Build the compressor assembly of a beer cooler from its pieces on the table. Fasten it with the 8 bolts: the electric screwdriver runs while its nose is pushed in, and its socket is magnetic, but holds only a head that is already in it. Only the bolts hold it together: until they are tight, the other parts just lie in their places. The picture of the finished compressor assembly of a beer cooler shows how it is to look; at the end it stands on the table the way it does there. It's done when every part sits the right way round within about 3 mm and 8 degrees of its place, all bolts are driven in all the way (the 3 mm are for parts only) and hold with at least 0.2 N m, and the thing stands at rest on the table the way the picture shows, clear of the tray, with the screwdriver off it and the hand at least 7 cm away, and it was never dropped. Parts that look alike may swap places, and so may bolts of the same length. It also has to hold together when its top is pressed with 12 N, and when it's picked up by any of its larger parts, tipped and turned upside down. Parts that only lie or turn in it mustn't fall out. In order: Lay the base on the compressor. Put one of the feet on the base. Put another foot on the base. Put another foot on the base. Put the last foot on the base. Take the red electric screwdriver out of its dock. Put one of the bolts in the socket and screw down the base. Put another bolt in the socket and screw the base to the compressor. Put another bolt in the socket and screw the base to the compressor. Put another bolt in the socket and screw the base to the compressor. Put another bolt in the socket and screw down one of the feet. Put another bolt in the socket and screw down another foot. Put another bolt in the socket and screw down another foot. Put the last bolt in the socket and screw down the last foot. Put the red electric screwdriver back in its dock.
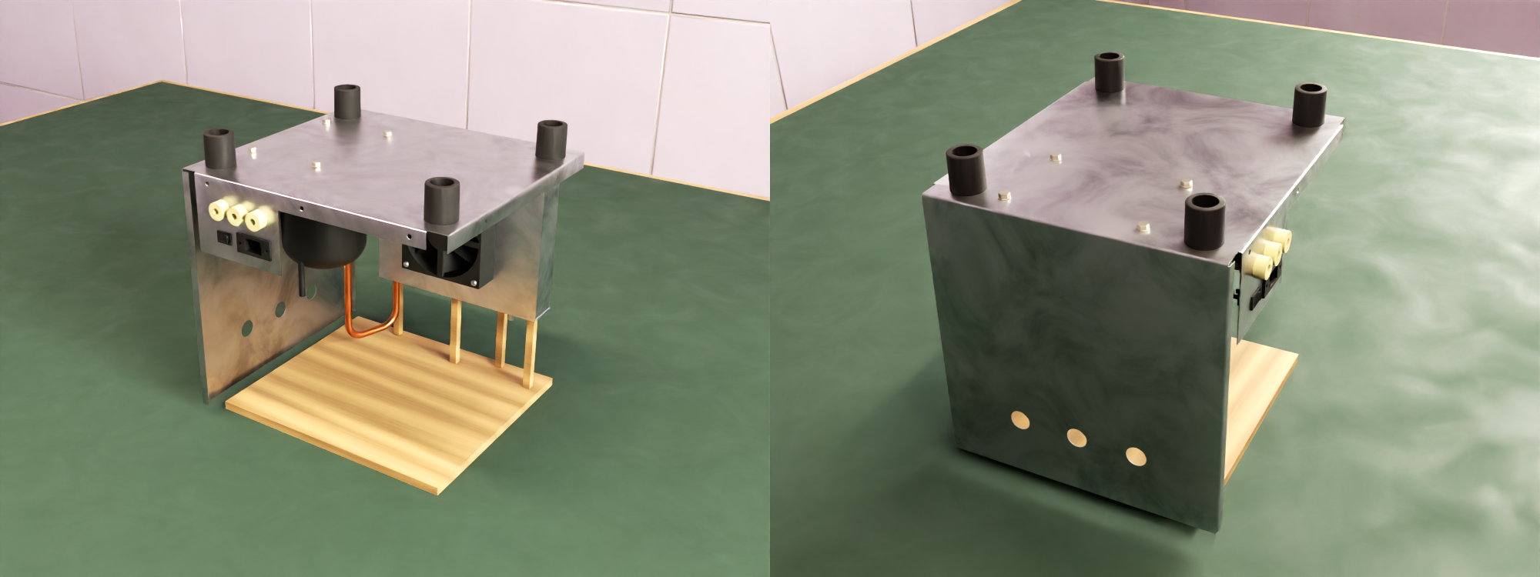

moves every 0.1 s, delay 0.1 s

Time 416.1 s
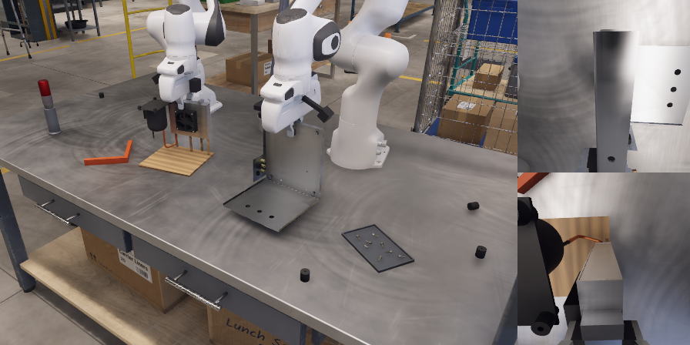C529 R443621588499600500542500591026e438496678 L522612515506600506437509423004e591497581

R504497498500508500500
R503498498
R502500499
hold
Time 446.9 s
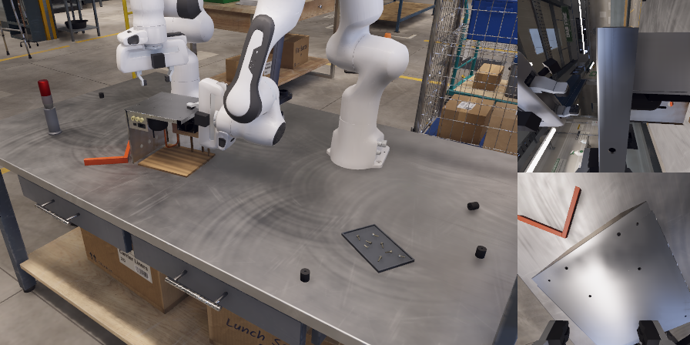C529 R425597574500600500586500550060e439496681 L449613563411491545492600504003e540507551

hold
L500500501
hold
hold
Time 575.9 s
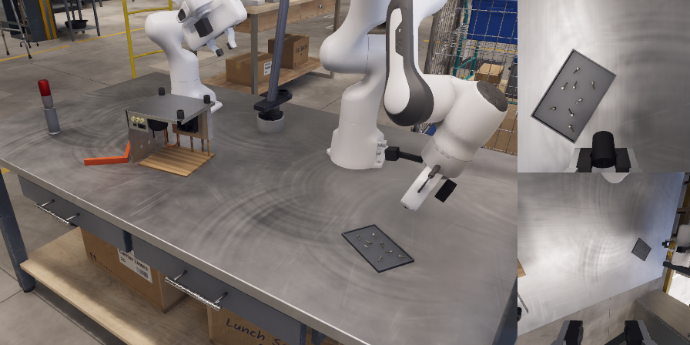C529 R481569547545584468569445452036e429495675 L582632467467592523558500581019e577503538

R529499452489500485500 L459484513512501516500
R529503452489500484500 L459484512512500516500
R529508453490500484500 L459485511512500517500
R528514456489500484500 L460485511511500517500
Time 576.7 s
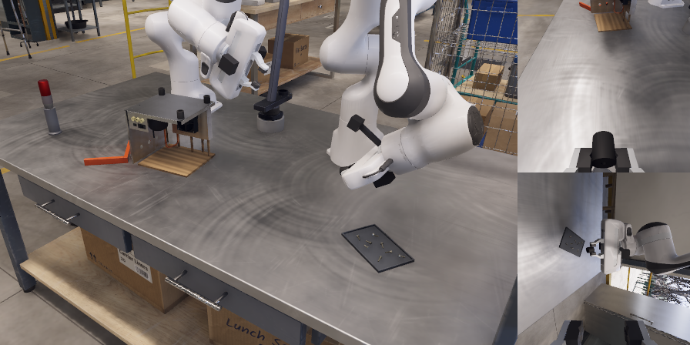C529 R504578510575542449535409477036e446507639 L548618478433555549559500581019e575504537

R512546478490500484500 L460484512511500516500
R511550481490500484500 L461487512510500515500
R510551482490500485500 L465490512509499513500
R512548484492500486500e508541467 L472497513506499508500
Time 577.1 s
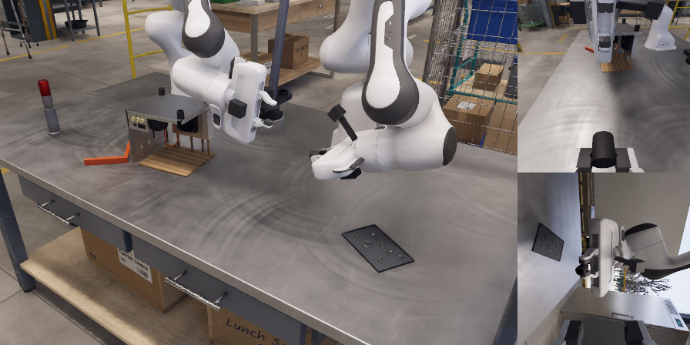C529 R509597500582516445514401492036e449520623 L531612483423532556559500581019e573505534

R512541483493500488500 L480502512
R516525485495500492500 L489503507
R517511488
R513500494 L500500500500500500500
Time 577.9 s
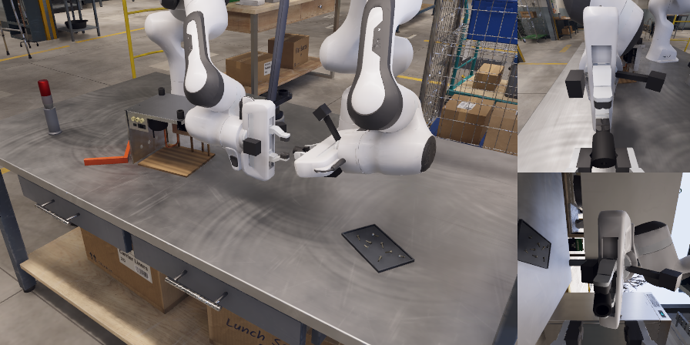C529 R518611492583499444499400501036e453539610 L524612488422526556558500581019e571506533

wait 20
R504501497
R508502494
R510502494
R508500495
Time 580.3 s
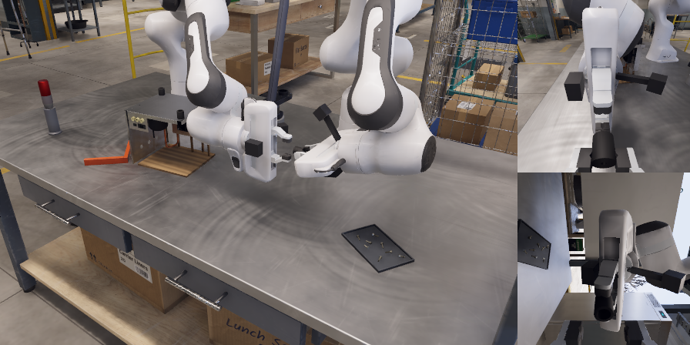C529 R519612491583499445499400501036e454540609 L524612488422526556558500581019e571506533

R506500495
R506500496
R504499497
hold
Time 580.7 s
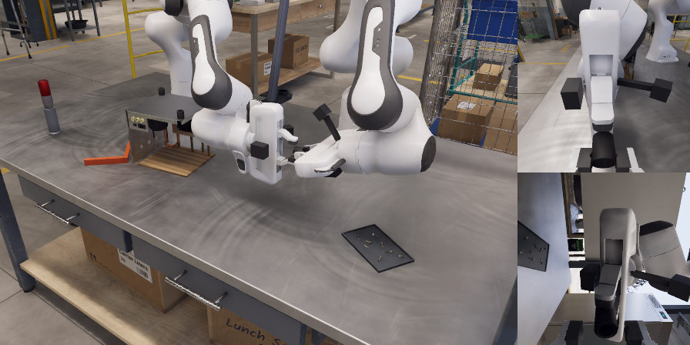C529 R522612489583499445499400501036e455543608 L524612488422526556558500581019e571506533

hold
R500501500500500500464
R500500500
hold
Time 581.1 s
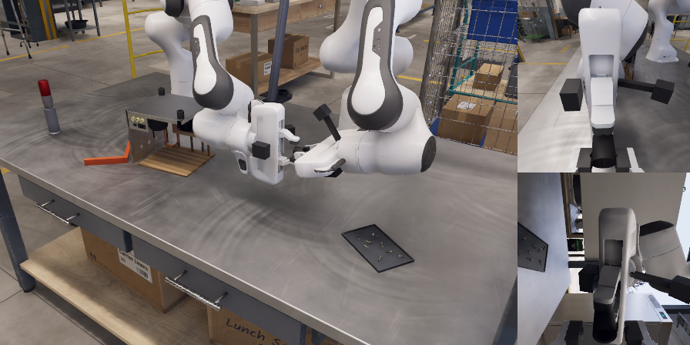C529 R523611488583499445499400501036e455544608 L524612488422526556558500581019e571506533

hold
hold
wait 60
L500499500500500500519
hold
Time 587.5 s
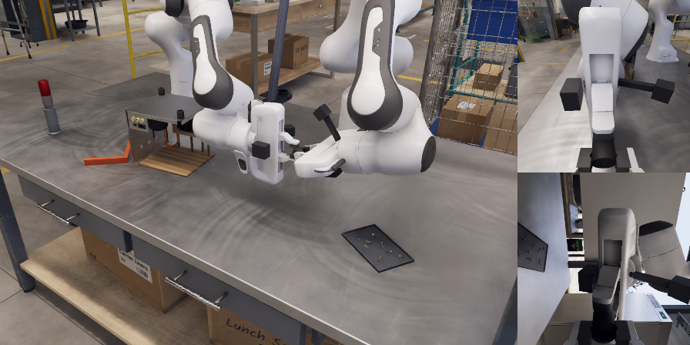C529 R523611488583499445499400501019e455543608 L524612488422526556558500581019e571506533

hold
hold
hold
hold
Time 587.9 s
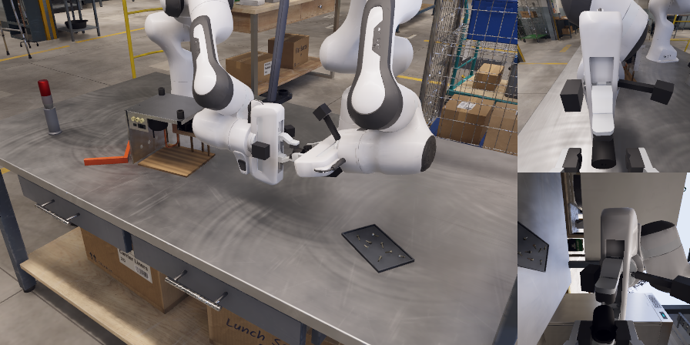C529 R523612488583499445499400501019e455544608 L524612488422526556558500581038e571505533

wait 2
R498499501 L502500499
R489499506 L509497494
R480496512501500502500 L516494489498501500472
R474485516504500505500 L517496488493502500500
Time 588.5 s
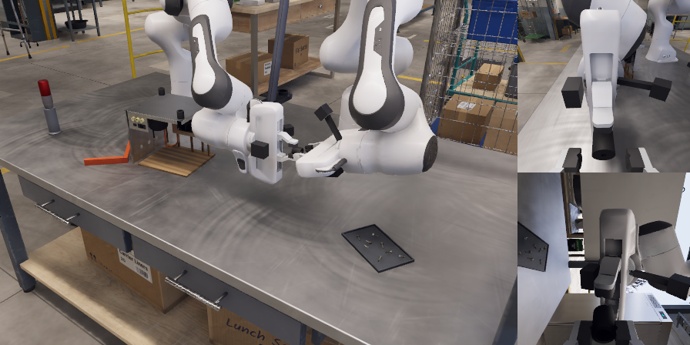C529 R521611490583499444499400501019e455542609 L525611487422526556558500581038e572506533

R472472519507499509500 L515501491487503501500
R470464519508499513500 L512504493484505501500
R470462519509499514500 L511505494483506500500
R470464520509499514500 L509506495482506500500
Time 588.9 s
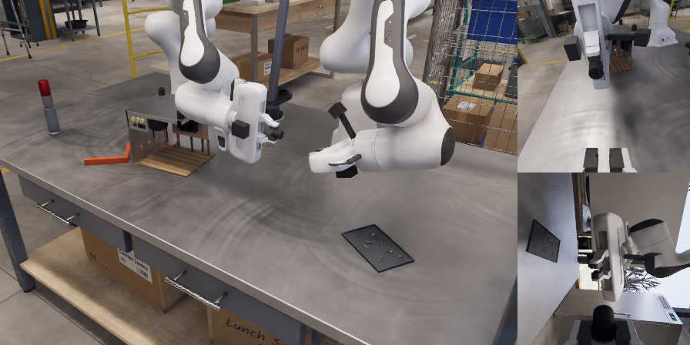C529 R509602497582513444511401492019e450526618 L532611482424534555562514577009e573505534

R469467521510499515500 L509506495482506500500
R464473523510500515500 L510505495483507500500
R460478525510500515500 L510504494483508499500
R458486526510500515500 L510505495484508499500
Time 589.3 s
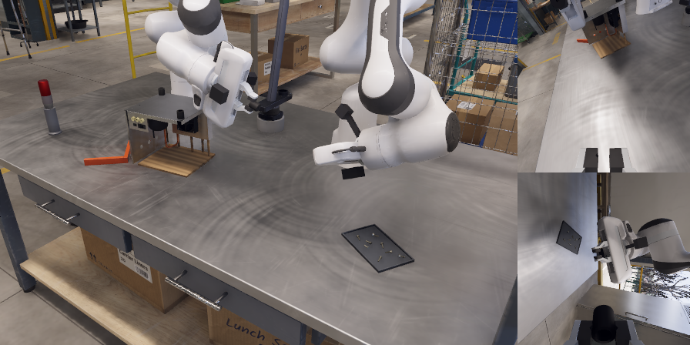C529 R495588507577538448531407478019e445511632 L536613480429547552569534564009e573503537

R458492525510500515500 L510505495484508499500
R457498526510499515500 L511506495484508499500
R456500527509500514500 L510505494484509499500
R455501529509500514500 L510505495484510498500
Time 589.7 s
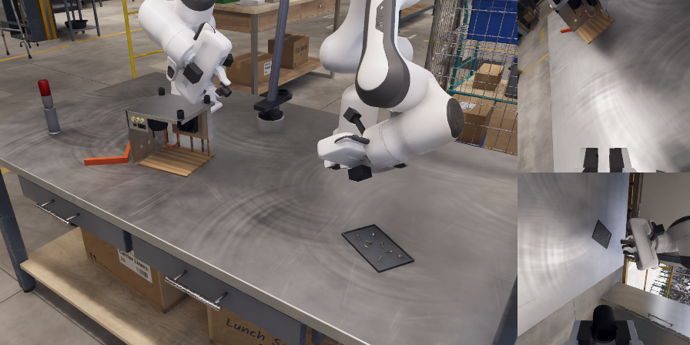C529 R478584518566560456549420466019e439503644 L541616478435560547576547545009e573502540

R455501529510500514500 L510505495485510498500
R455501529510500514500 L510505495485511498500
R455502529510500514500 L510505495485511498500
R455501529509500514500 L510504494486511498500
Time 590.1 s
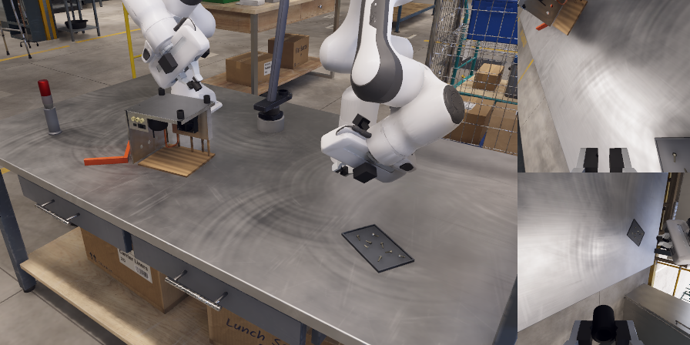C529 R459585531552578465563437456019e433498655 L545618475443571542582554521009e574501543

R455501529510500514500 L510505495486511497500
R455503529510500514500 L510505495486512497500
R455507529510500514500 L510504494487513497500
R456511529510500514500e490498515 L511504494487513496500
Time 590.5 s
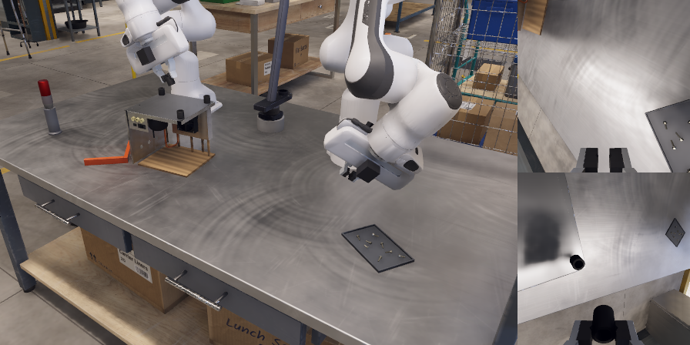C529 R440586544535590476574457448019e428496665 L549620473452581535585553494009e574500546

R457515529510501515500 L510504495487513496500
R458519528509501515500 L510505496488513496500
R460522527509500514500 L510506495489513496500
R463523525509500513500 L510505495489514496500
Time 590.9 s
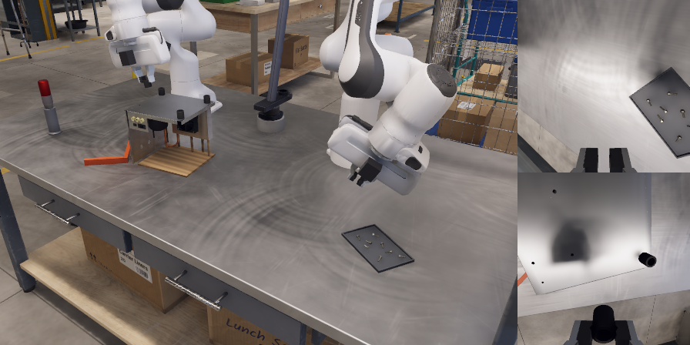C529 R422592556516598489580481443019e424496671 L554622470463589528583545468009e573499548

R468523521508501512500 L510505495489514495500
R480523512 L510505495490514495500
R492520504502500503500 L511505495490514495500
R498512500 L511505494491515495500
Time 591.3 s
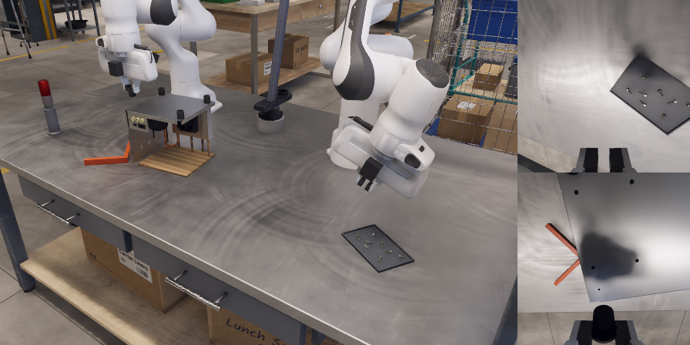C529 R409602564501600499581498442019e424496669 L558624468473594520576533444009e573499549

L510505494491515494500
L510506495491515493500
L510505495492515493500
L510504494493515494500
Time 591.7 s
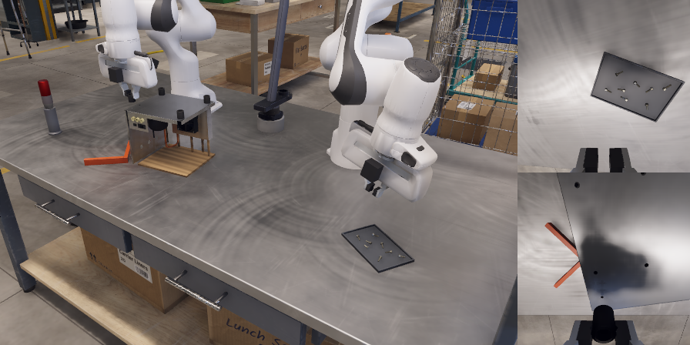C529 R409605564500600500581500442019e425496667 L563626465485598511562518424009e573499549

L510504494493515493500
L510504495493515493500
L509506495495513494500
L506511497497508496500
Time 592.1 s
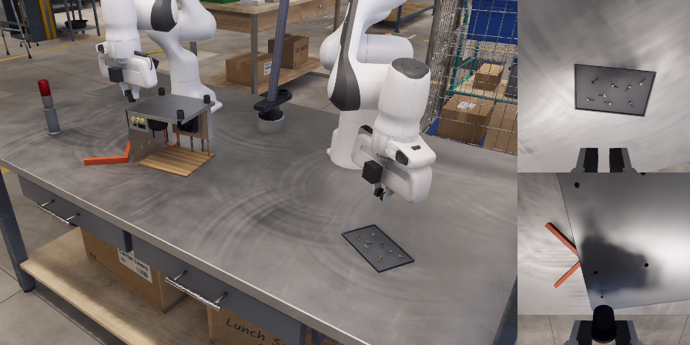C529 R409605564500600500581500442019e424496667 L567628463497600503544504410009e573499548

L503514499498503498500
L501509500
hold
hold
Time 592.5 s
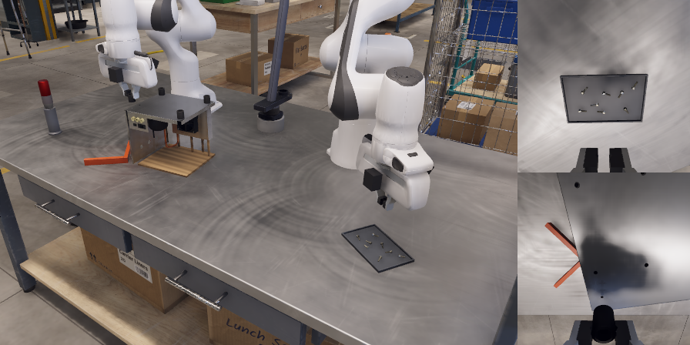C529 R409605564500600500581500442019e425496667 L569632462500600500537500407009e573500544

hold
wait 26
R500503501
R500509501
R499512501
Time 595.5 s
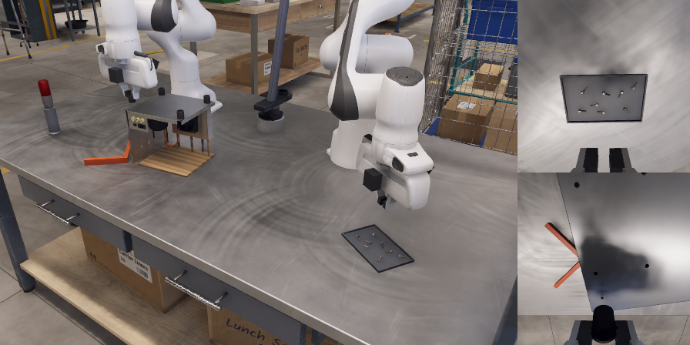C529 R409606565500600500581500442019e425496667 L569632462500600500537499407009e573500545

R499511500
R499507499
R500504500
R500502500
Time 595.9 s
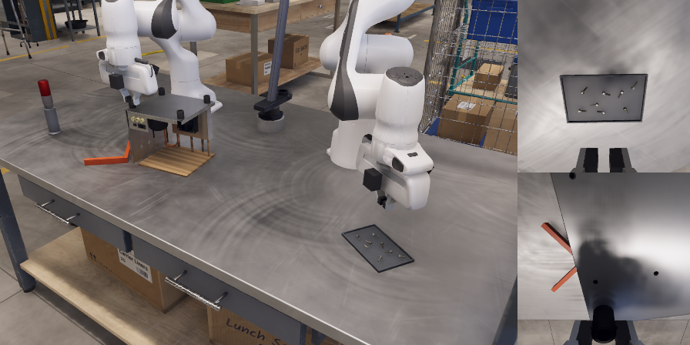C529 R409610565500600500581500442019e425496664 L569632462500600500537499407009e573500545

R500502500
hold
hold
R500500500500500500515
R500500500500500500511
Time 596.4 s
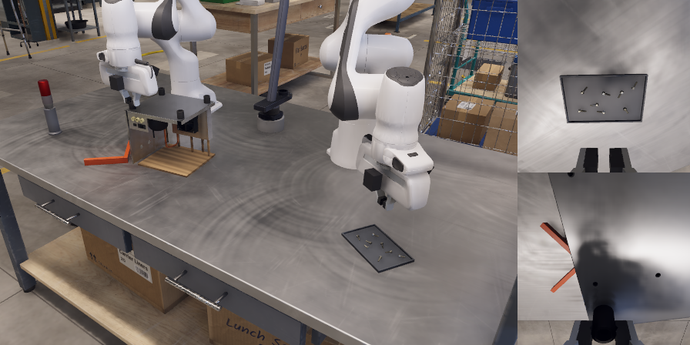C529 R409610565500600500581500442019e425497663 L569632462500600500537499407009e573500545

hold
hold
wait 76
R500495500
R499485500
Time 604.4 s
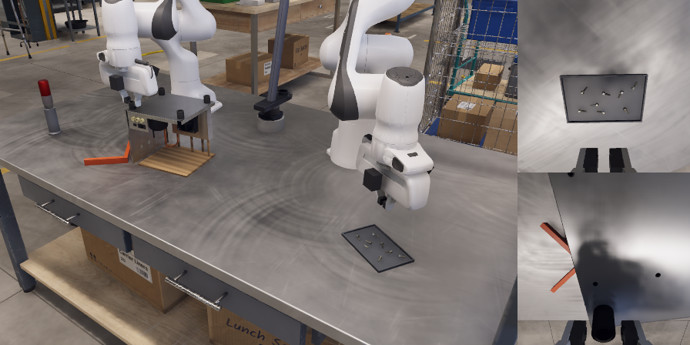C529 R409610565500600500581500442030e425497663 L569632462500600500537499407009e573500545

R494478504500500500530
R483480513
R471486521500500500500
R463493526
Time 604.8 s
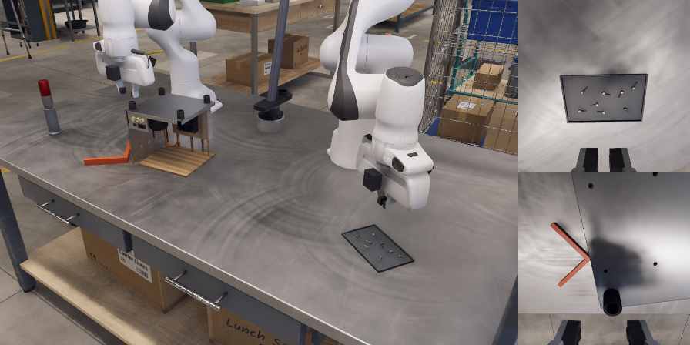C529 R405603567500600500581500442046e424496670 L569632462500600500537500407009e573500545

R459497528e491500523
R457499529
R458498528
R457499528
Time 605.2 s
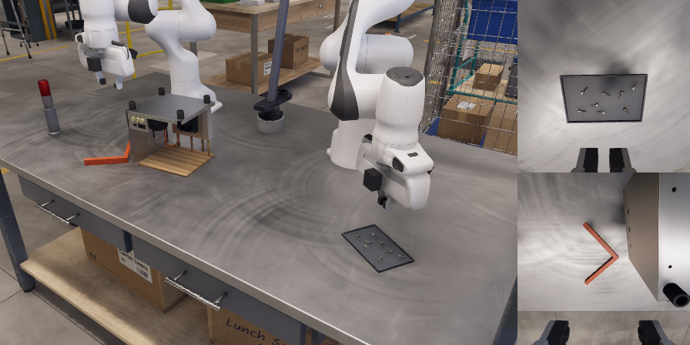C529 R388601579500600500581500442060e420496680 L569632462500600500537499407009e573500545

R456500528
R455501529
R456501530
R455500530
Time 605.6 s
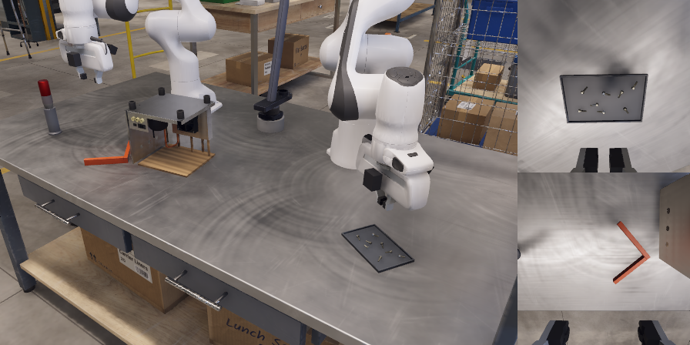C529 R370601592500600500582499442060e419496686 L569632462500600500537499407009e573500545

R455499530e495501506
R457499530
R458500530
R457500529
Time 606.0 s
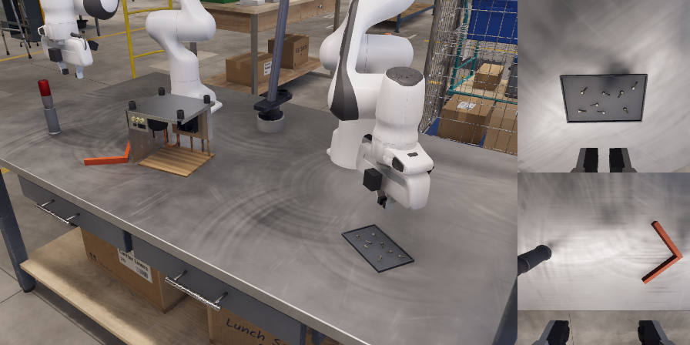C529 R351601605501600500582499442060e417497688 L569632462500600500537499407009e573500545

R456500529
R455500529
R456501529
R457501528
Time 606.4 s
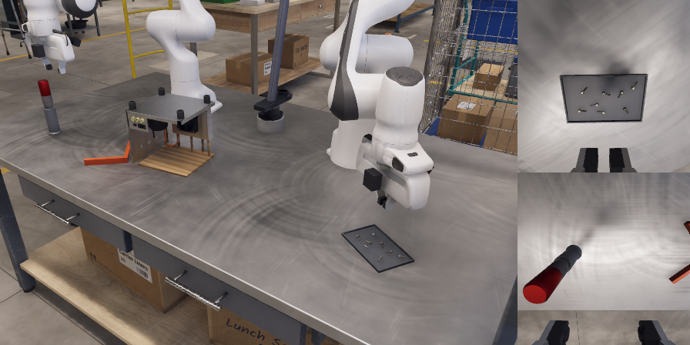C529 R332601618501600500582499442060e415497685 L569632462500600500537499407009e573500545

R465504522
R479510512
R492512504
R498507500
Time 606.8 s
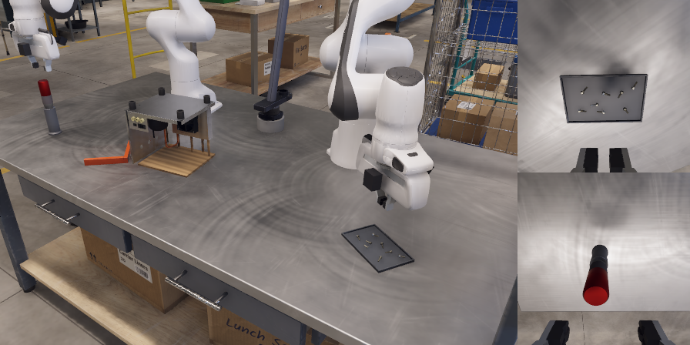C529 R318603628501600500581499442060e412497676 L569632462500600500537499407009e573500545

hold
hold
R500500500
hold
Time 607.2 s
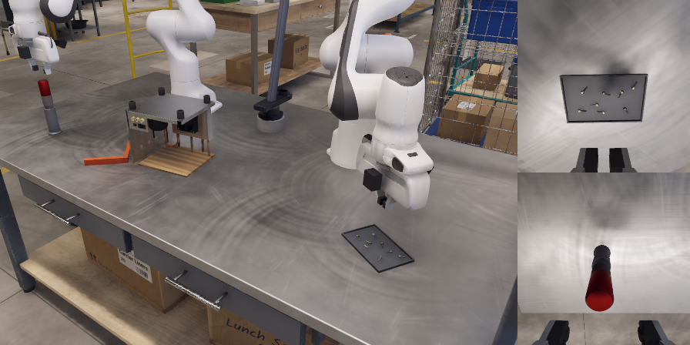C529 R317605628500600500581500442060e412497674 L569632462500600500537499407009e573500545

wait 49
R500503500 L500501500500499500500
R499510501 L500502500500495500500
R498518501 L500504500500490500500
R498522501 L501506499500486500500
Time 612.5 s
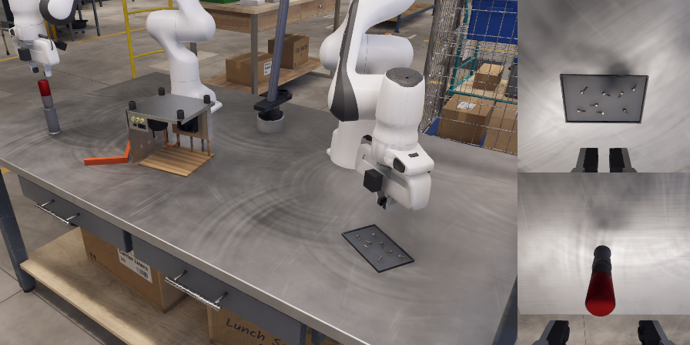C529 R317607628500600500581500442060e411497672 L569633462500600499542499409009e573500544

R498523501 L501507499501483500500
R499521501 L501507499500482500500
R501520501e497506477 L502507499500482500500
R501518500 L502507500500481500500
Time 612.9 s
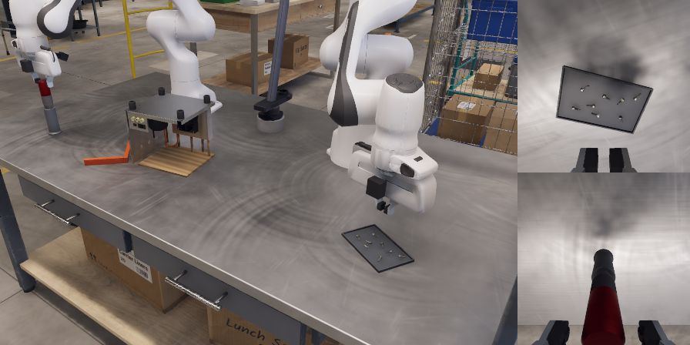C529 R316617628500600500581500442060e409500662 L569635461500600500564500423009e572501542

R500516499 L502507499500481500500
L501507499500482500500
R500502500500500500460 L502508499500482500500
R500499500500500500460 L502507498500482500500
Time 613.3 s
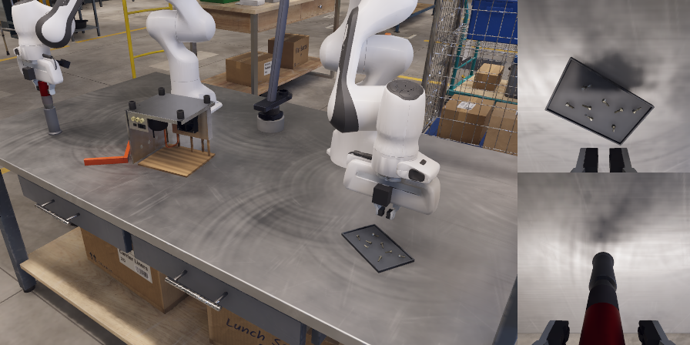C529 R317622628500600500581500442060e408502654 L570639461500600500583500444009e571503539

R501500500500500500460 L501507498500482500500
R500500500500500500460 L500507498500482500500
R500500500500500500462 L501507499500482500500
L502507498500482500500
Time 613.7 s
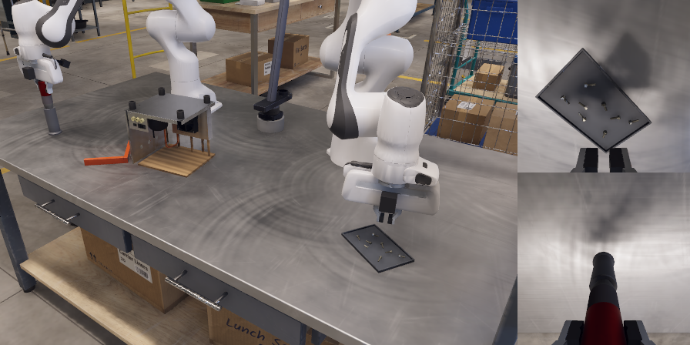C529 R317622629500600500581500442034e408502655 L570642460500600500595500470009e570504536

R501497499 L501507499500482500500
R501486499 L501507499500482500500
R500473499 L501507499500482500500
R498463500499500500500 L501510499500483500500
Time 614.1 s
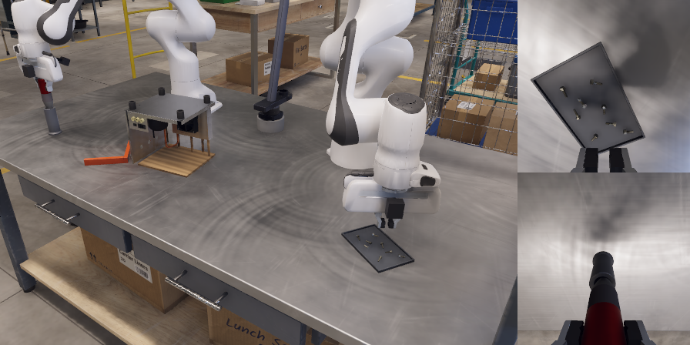C529 R317618628500600500581500442034e408501657 L571645460500600500600500497009e568506533

R498460500 L500513499500486500500
R499459500 L500518500
R500461500 L500519501500498499500
R499467501 L500512501
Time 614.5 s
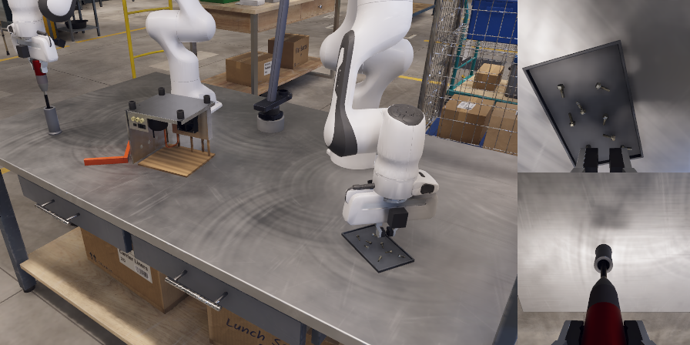C529 R316602628500600500581500442034e411497674 L571651460500600501599500514009e566509528

R499476501
R500487501
hold
hold
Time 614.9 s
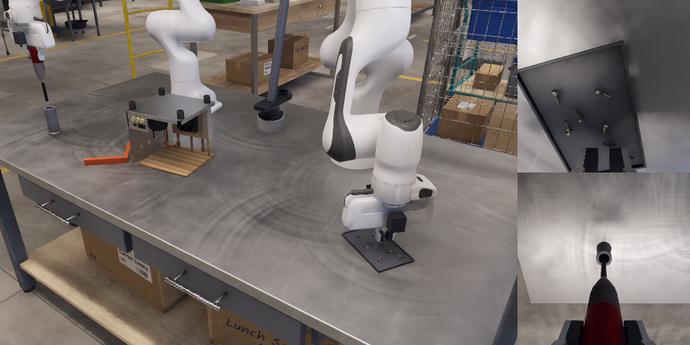C529 R316593629500600500581500442034e413497682 L571653460500600500599500514009e565511526

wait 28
L500501500500500500505
L501508500
L502514500
L501514500500500500496
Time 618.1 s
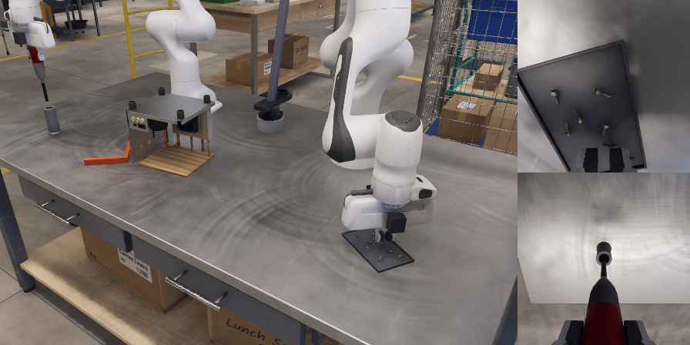C529 R316594629500600500581500442034e413497682 L571654459500600500599500514015e565512525

L501508499
L500504500
L501503500500499500507
L500502500
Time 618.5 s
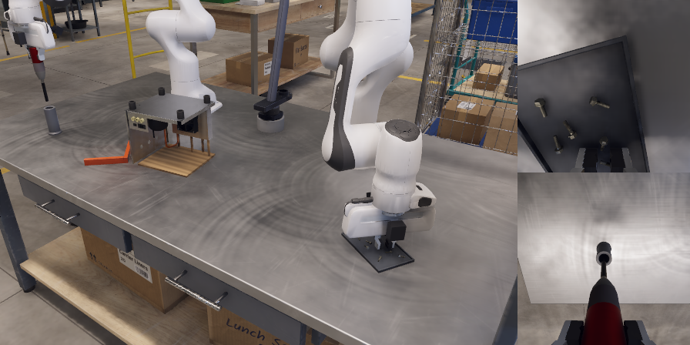C529 R316594629500600500581500442034e413497682 L571658459500600500599500514011e565514521

L500502500500500500500
hold
hold
L500501500
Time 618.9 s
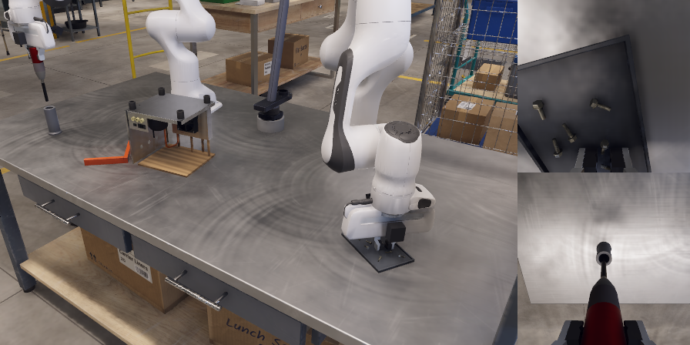C529 R316594629500600500581500442034e413497682 L571659459500600500599500514011e565515521

hold
L501501500
L501502500
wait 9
L501500500
hold
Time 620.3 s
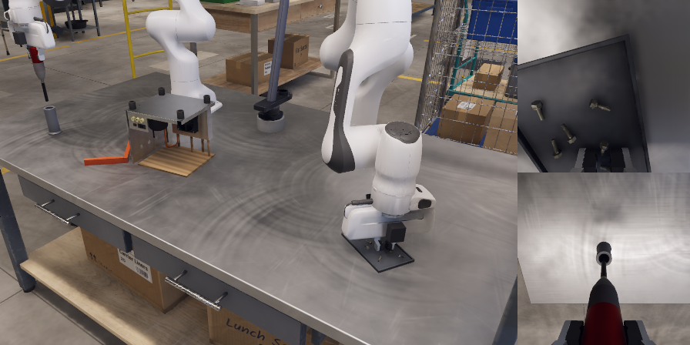C529 R316594629500600500581500442034e413497682 L571659459500600500599500514011e565515521

hold
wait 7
L499499501
hold
L500500500
